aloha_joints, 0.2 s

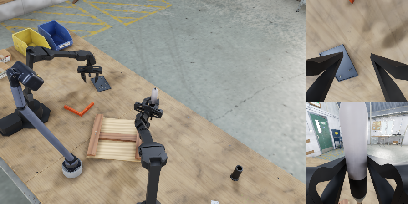R joints 52 8 109 -127 39 -46, 478 -110 279, 93 36 -1, 36 -93 1, 32. L joints 10 13 99 0 68 56, 458 403 92, 0 0 -100, -72 69 0, 54. Camera -453 -778 1339, 59 43 -69, 66 -74 10
[0.168, 0.229, 1.723, -0.001, 1.193, 0.976, 0.82, 0.899, 0.135, 1.905, -2.215, 0.687, -0.805, 0.48]

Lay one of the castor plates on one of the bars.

[0.045, 0.202, 1.755, -0.001, 1.191, 0.866, 0.82, 0.807, 0.140, 1.894, -2.215, 0.683, -0.806, 0.33]
